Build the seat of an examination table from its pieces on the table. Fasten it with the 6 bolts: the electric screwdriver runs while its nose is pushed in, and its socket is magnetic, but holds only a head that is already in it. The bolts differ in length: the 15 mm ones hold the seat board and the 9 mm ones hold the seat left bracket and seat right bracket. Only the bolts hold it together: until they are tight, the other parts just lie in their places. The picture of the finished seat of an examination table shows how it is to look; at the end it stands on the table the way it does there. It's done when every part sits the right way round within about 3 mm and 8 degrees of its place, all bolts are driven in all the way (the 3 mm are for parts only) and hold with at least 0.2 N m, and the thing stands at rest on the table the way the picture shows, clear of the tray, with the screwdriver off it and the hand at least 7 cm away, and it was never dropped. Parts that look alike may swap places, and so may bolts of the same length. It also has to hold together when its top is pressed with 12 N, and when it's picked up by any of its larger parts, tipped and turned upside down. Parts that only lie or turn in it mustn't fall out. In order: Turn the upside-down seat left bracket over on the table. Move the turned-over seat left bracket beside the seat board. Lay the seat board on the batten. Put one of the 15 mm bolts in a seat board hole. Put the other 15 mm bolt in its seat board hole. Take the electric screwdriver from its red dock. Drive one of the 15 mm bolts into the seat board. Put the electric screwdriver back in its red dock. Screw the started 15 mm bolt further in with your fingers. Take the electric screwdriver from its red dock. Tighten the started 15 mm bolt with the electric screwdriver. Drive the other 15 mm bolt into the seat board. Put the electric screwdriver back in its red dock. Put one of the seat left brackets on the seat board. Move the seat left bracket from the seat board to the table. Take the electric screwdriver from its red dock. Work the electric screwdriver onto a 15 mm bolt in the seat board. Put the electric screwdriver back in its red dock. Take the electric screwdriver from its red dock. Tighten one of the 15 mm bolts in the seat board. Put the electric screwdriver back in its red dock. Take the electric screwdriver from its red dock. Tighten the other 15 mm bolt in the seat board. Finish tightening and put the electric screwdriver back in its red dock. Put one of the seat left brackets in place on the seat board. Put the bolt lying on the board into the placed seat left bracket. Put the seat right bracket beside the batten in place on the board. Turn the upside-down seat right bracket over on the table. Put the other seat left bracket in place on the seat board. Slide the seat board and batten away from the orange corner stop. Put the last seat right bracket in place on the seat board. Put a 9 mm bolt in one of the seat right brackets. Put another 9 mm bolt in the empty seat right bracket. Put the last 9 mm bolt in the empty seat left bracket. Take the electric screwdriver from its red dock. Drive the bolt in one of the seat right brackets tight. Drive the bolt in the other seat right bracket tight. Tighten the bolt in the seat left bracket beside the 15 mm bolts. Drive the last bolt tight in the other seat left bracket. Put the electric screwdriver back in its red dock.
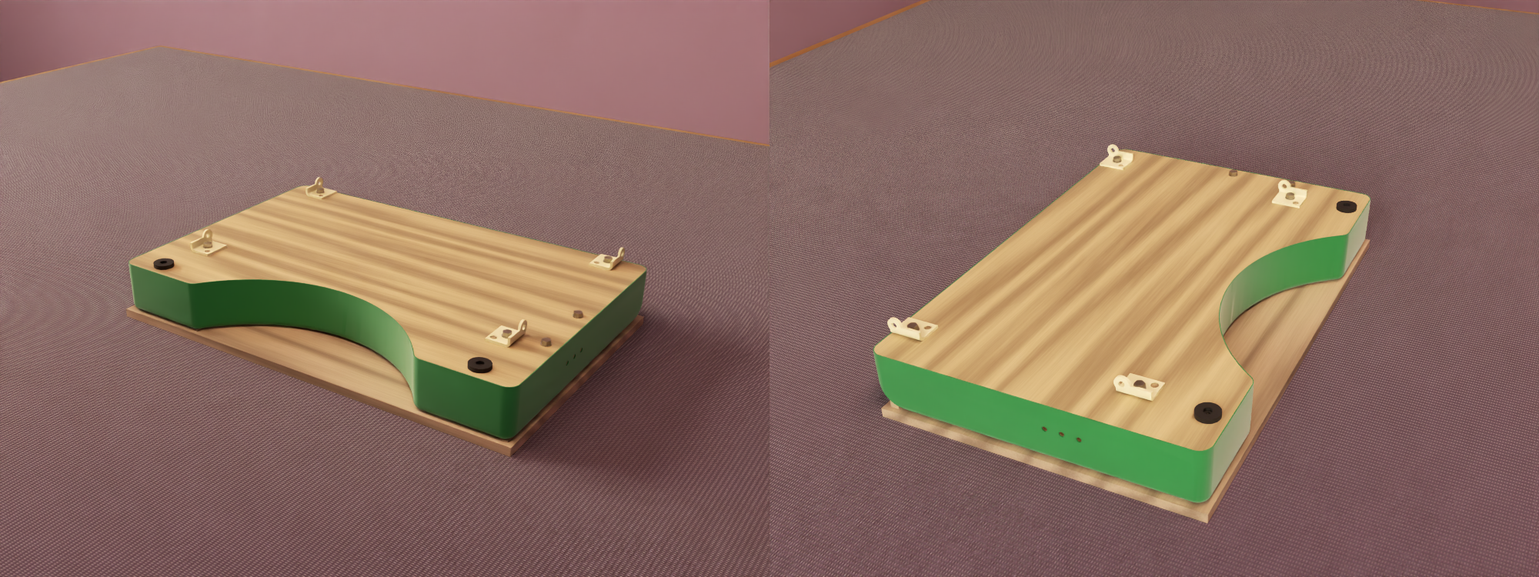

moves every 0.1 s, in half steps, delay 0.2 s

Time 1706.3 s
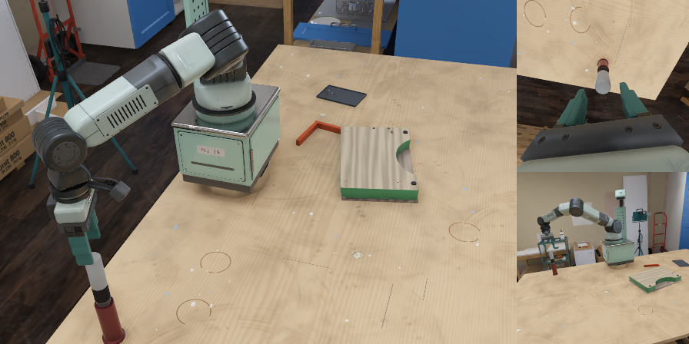C536 R411686448500600500506500400060e473608499

hold
hold
hold
hold
hold
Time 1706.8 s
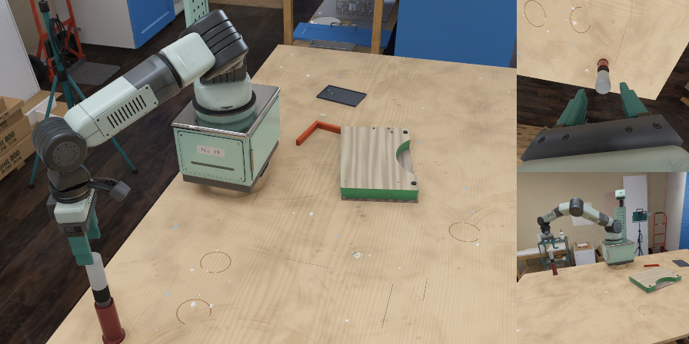C536 R411686448500600500506500400060e473608499

hold
hold
hold
hold
hold
